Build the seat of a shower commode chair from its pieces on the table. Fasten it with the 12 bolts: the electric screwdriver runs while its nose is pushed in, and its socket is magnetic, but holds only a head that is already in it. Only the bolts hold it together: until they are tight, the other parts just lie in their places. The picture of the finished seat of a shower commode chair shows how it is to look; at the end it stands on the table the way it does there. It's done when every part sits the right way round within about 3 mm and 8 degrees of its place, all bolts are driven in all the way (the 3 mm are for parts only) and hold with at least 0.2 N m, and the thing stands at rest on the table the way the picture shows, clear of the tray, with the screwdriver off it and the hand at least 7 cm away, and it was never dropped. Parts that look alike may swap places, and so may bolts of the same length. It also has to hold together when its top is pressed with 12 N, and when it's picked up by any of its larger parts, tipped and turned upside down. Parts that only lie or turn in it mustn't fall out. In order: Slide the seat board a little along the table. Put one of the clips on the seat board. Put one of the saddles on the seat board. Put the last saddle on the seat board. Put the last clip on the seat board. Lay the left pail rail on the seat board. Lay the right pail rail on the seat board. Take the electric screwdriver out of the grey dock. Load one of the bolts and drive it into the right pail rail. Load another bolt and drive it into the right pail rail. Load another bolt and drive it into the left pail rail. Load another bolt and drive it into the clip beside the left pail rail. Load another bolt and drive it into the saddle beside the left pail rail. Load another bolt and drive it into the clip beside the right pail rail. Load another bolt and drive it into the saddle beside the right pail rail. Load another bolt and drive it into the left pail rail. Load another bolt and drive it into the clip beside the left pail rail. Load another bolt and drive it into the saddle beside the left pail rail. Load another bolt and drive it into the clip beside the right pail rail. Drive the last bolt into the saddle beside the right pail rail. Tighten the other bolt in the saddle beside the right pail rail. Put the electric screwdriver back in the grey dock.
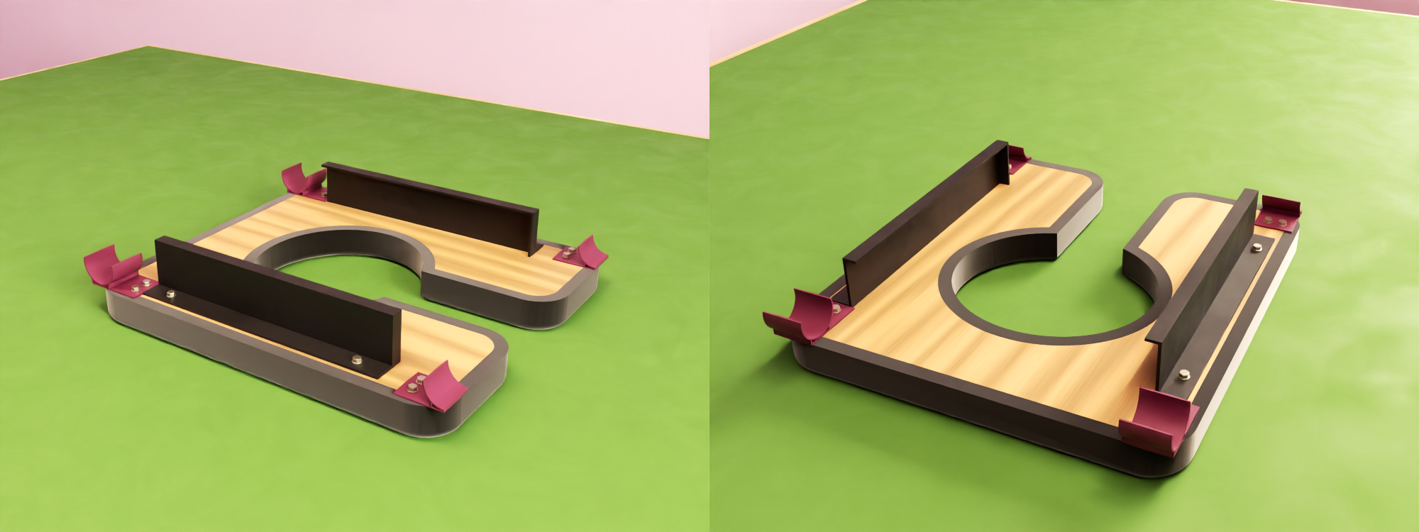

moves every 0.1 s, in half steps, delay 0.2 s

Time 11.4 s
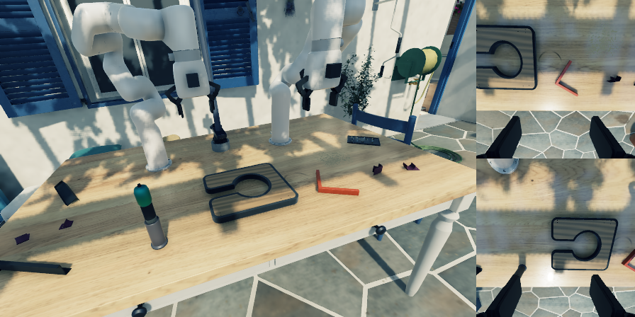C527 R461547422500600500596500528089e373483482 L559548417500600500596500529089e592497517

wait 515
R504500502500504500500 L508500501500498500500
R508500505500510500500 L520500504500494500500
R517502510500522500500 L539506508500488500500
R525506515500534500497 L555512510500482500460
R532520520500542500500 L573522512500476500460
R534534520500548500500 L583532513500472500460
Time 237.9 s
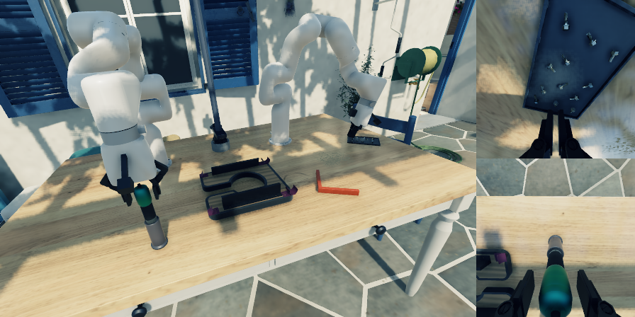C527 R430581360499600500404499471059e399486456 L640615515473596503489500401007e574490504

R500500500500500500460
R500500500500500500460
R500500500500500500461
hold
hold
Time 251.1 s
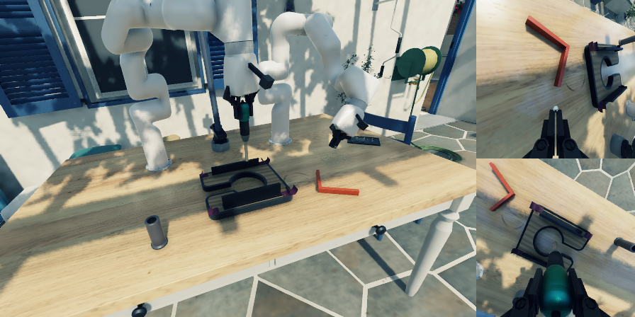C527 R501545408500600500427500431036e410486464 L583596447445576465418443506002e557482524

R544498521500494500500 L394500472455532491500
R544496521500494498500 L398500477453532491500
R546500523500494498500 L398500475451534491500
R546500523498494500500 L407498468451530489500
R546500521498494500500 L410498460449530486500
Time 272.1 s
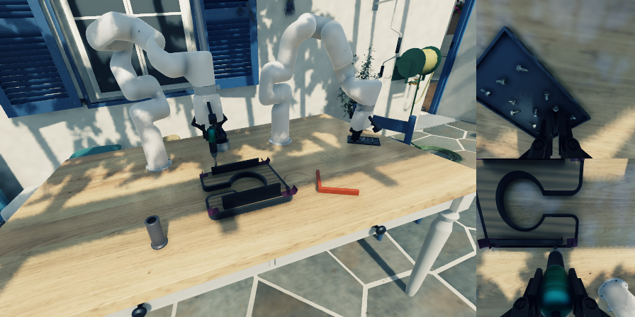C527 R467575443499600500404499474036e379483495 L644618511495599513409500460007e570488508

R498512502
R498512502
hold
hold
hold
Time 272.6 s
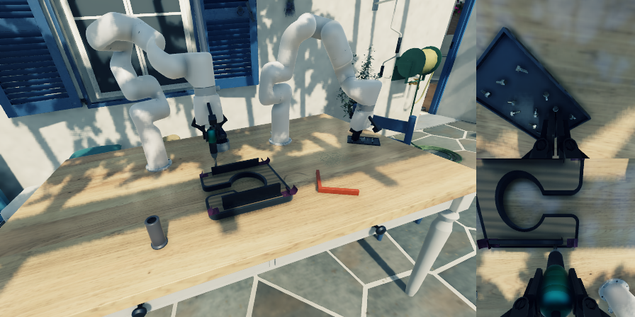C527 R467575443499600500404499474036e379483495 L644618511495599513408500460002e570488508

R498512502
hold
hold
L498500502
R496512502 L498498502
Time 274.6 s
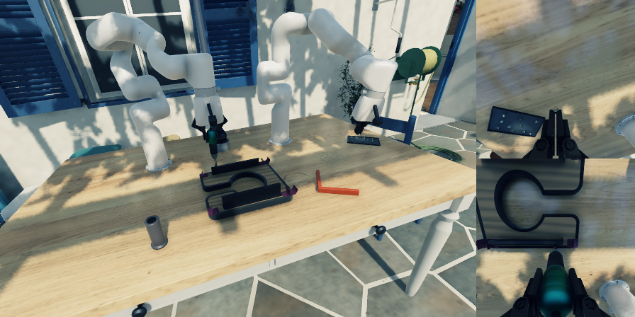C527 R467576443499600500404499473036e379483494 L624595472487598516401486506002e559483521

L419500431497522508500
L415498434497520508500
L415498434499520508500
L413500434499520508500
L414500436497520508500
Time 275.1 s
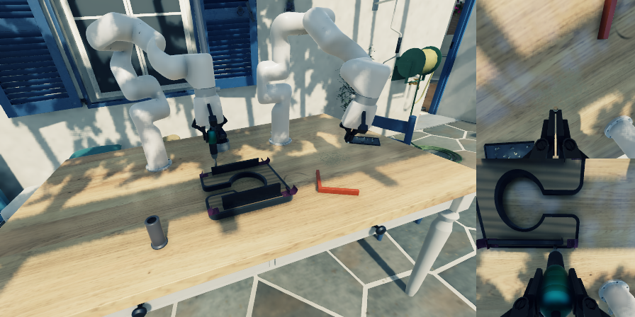C527 R467576443499600500404499473036e379483494 L602594453484597517405480526002e556483518

L410498444495522508500
L408500456497520508500
L403500467497520508500
L396500474497520508500
L393500482497520508500
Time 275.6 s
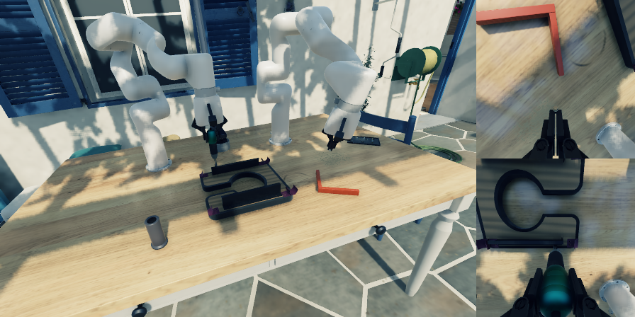C527 R467576443499600500404499473036e379483494 L577594440481597518414475544002e553483515

L391502484497522508500
L393498484495522508500
L391498486497520510500
L392498492497522510500
L394500498495524509500
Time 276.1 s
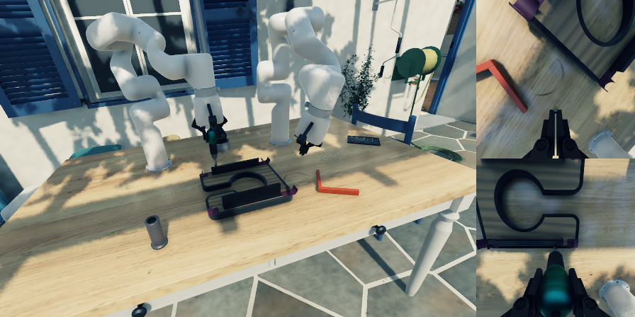C527 R467576443499600500404499473036e379483494 L545594435478595520428470562002e550483515

L396500509493526511500
L396500517495530511500
L393502522492532513500
L399506523492532513500
L405516520492530513500
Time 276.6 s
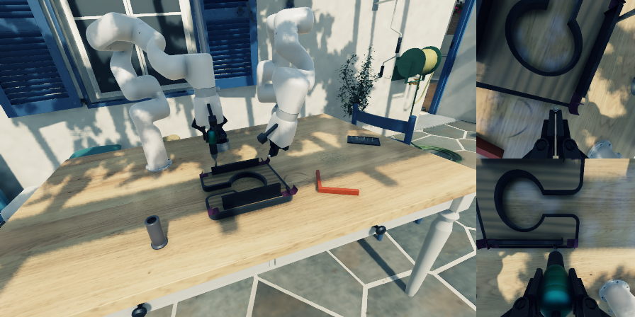C527 R467576443499600500404499473036e379483494 L517594438474594521450468581002e547482516

L414526513495528511500
L435540505495524509500
L458548499495516508500
L478554502497508506500
L492552501
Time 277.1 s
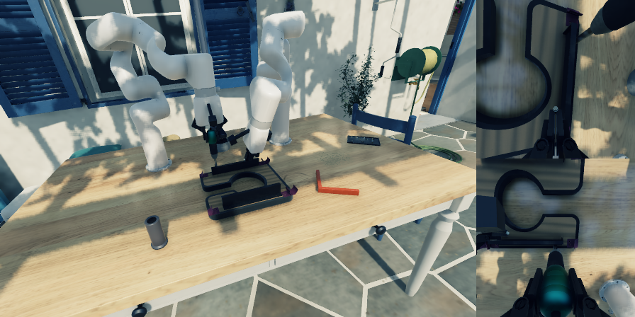C527 R467576443499600500404499473036e379483494 L499602441471593523471469590002e542484510

L500542500
L502528498498500500500
L502516498
L502510502
Le492502501
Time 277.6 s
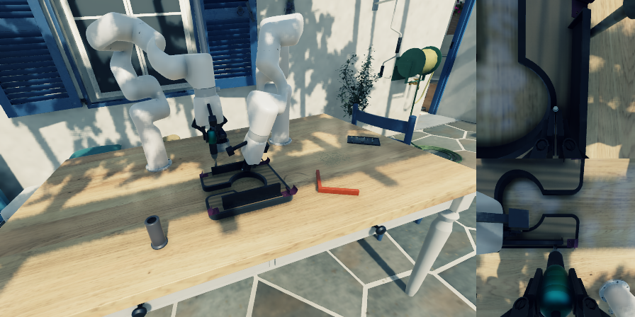C527 R467576443499600500404499473036e379483494 L498612441470593523473469591002e539486504

hold
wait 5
R498508502
R498506502500498500500
R498502500500496500500
R500498500502494500500
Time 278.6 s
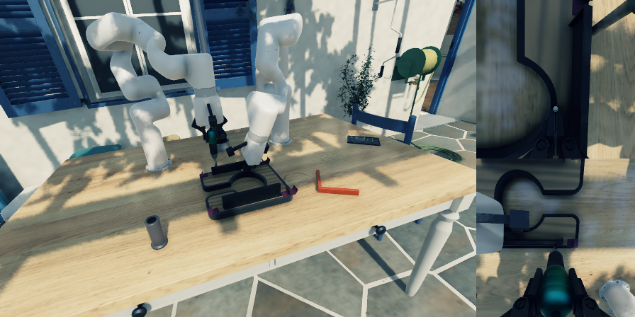C527 R467576443499600500404499473036e379483494 L498612441470593522473469591002e538486504

R500494500
R500492500500496500500
R500488500
R502484498
R502488500
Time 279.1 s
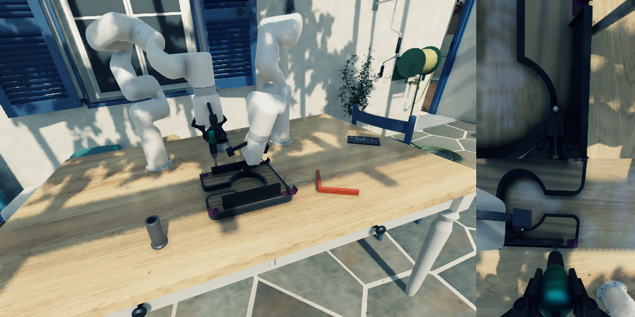C527 R466575443500600500405500469036e378484495 L498612441470593522473469591002e538486504

R500494500
hold
hold
hold
hold
hold
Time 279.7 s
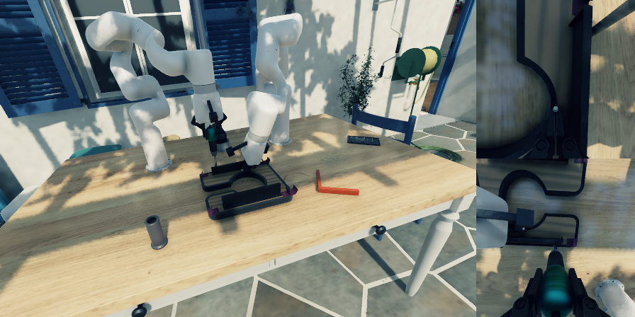C527 R467573443499600501405499469036e378484495 L498612441470593522473469591002e538486504

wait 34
R500490502 L502498500
R498478502 L502488498500500502500
R500458504 L513472493495498509500
R501446506 L524456487488496517500
R514438504 L542452481481492526500
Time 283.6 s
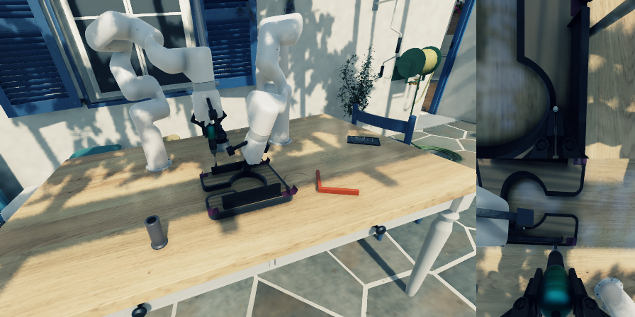C527 R466569443499600501405499469036e377484496 L499609440467592521474470592002e540485506

R526440499 L553452474474492535500
R547448489500502502500 L570462468469490545500
R567460479500504502500 L574474468468490551500
R581472473500504500500 L580486467466488555500
R590476468500504498500 L578490464466488555500
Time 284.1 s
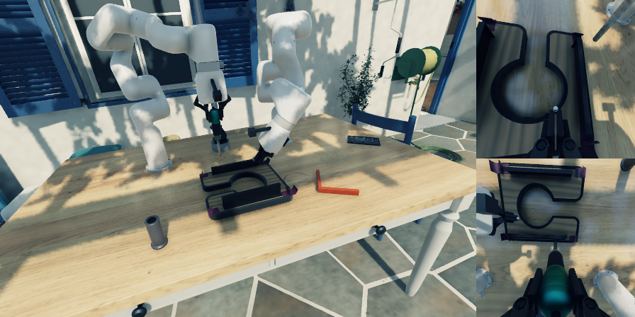C527 R476555441498600500404499471036e383482491 L514598433437577496474484595002e548483516

R594478468500504500500 L572494468468488549500
R594478466498506500500 L562494469471490543500
R594478466498506498500 L547496477478494532500
R594478466498504498500 L532496485487496523500
R590480468500504498500 L515498492495498511500
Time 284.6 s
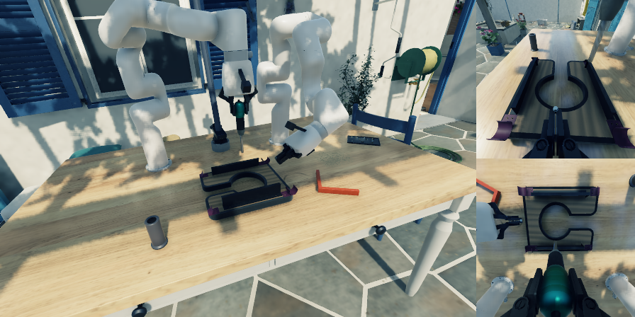C527 R501549433499600500403499475036e404483475 L532596425414542472469499595002e553487501

R588484471500504498500
R581490473498504500500
R573494480498504500500
R558498482
R546504485500502498500
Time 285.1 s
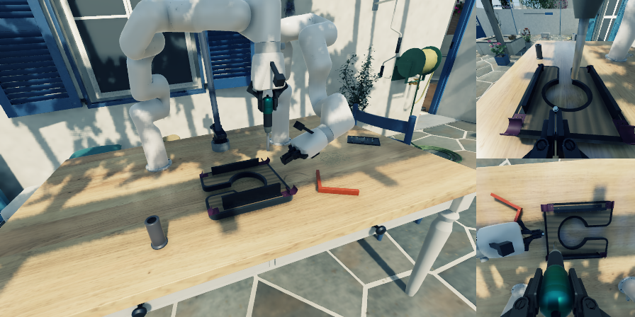C527 R524546425499600500402499479036e424493462 L534596424412537470468500595002e554488498

R531504489500502498500
R521502494
hold
hold
hold
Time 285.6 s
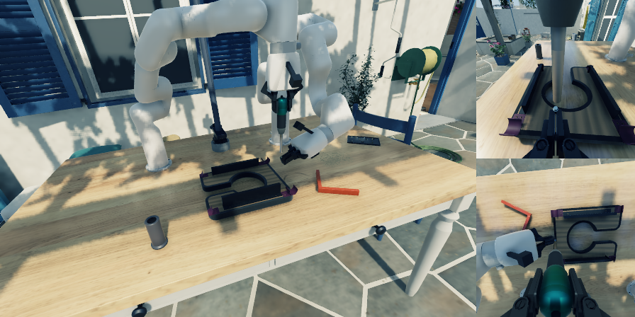C527 R530547423499600500402499480036e432499459 L534596424412537470468500595002e554488498

hold
R500498500
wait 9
L500494500
L500486500
L500484500
L500486500
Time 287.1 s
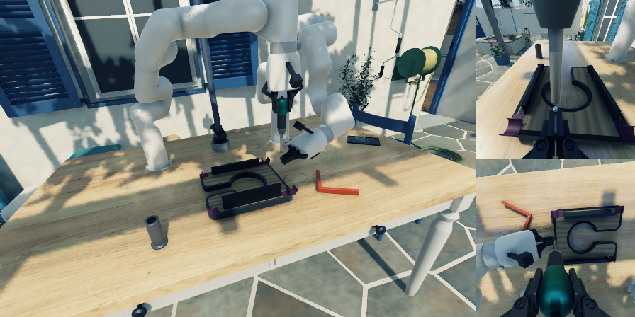C527 R530547423499600500402499480036e432499459 L534595424412537470468500595002e554488499

L500488500
L500490500
L500494500
L500494500
hold
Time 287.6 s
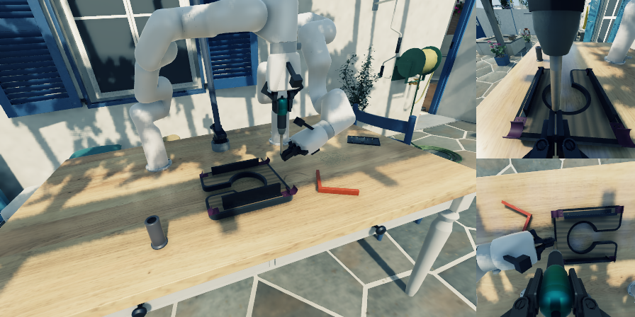C527 R530547423499600500402499480036e432499459 L534592424412537470468500595002e554487502

hold
hold
hold
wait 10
R502500500500484500500
R502500500500460500500
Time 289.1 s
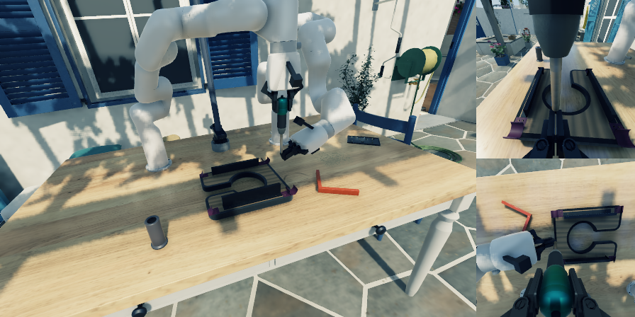C527 R530547423499600500402499480036e432499459 L534591424412537470468500595002e554487502

R500500500500448500500
R500500500500444500500
R500500500500444500500
R500500500500446500500 L500498500500500502500
R500500500500462500500
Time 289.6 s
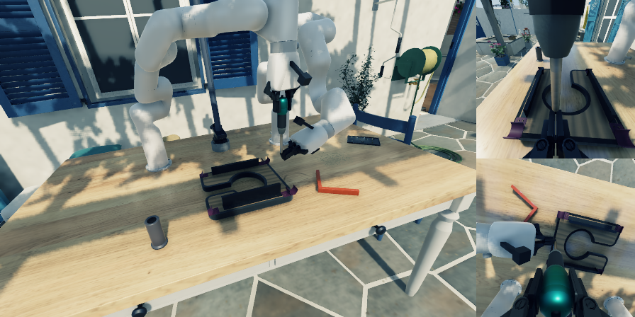C527 R531547423499600499421499439036e432499458 L534591424412537470468500595002e554486502

hold
R500500500
R500500500500500500500
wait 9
R500500500500498500500
R500500500500480500500
R500498500500460500500
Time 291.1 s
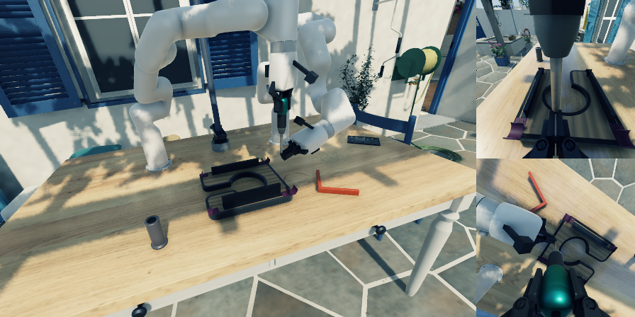C527 R531547423499600499433499426036e432499457 L534591424412537470468500595002e554487502

R500498500500448500500
R500498500500444500500
R498500500500444500500
R498500500500446500500
R500498500500464500500
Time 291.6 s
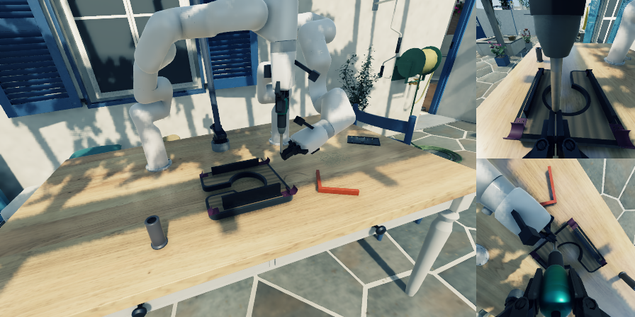C527 R531547423499600499467499405036e431499456 L534591424412537470468500595002e554487502

R500498500
hold
hold
hold
hold
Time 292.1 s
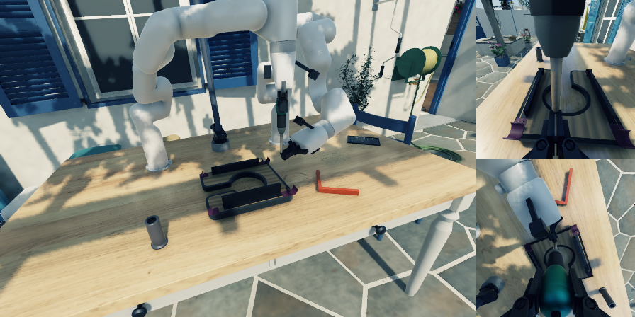C527 R530547423500600499488499401036e431499456 L534591424412537470468500595002e554487502

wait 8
R500500500500484500500
R500500500500462500500
R500500500500448500500
R500500500500446500500
R498498500500446500500
R498496500500446500500
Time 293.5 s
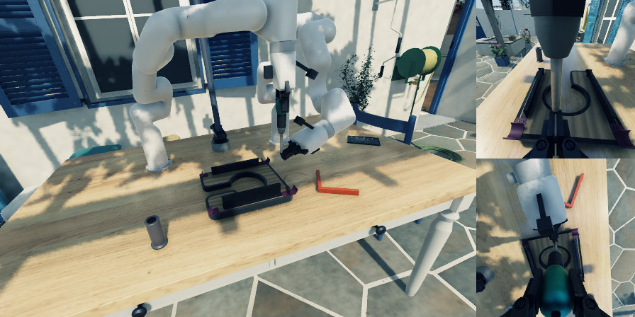C527 R530547423500600499517499401036e430499455 L534591424412537470468500595002e554487502

R500496500500460500500
R500498500500482500500
R500498500500496500500
hold
hold
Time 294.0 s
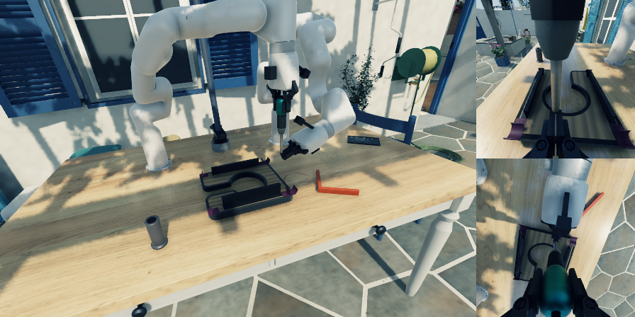C527 R530547423501600499548499412036e429499454 L534591424412536470468500595002e554487502

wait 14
L500502500500500500514
hold
hold
L504498500
L508496503500500498496
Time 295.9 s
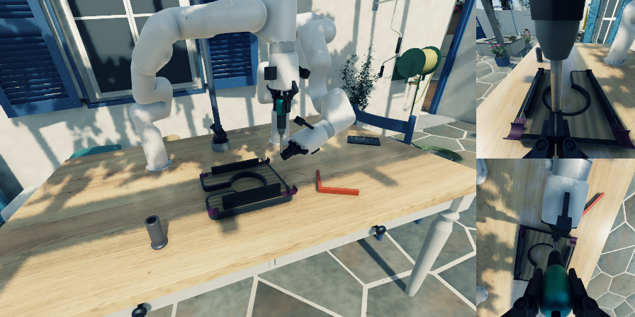C527 R530547423501600499548499412036e429499454 L534591424412536470468499595017e554487502

L521494506502500498500
R498498504500504500500 L533494514508498499500
R493498509500514500500 L554496520517494496500
R488496515500524500500 L571500528525494493500
R482494520500536500500 L587508530533490490500
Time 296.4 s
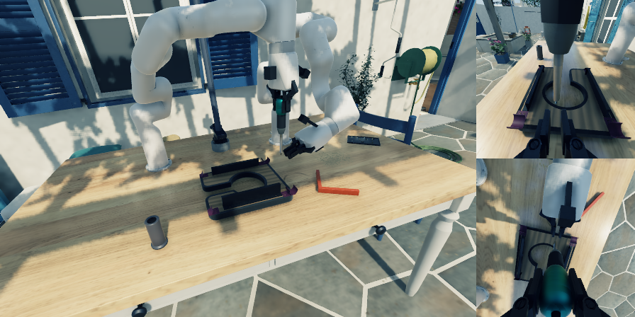C527 R529547425500600499542499409036e429498455 L543590428414542471465492593007e555486504

R477496526500546500500 L591514530540486486500
R474498535500556500500 L601516529544484485500
R472504539500560500500 L604516526542482485500
R469508541500560500500 L602516525542482485500
R469510541500560500500 L599514529538482484500
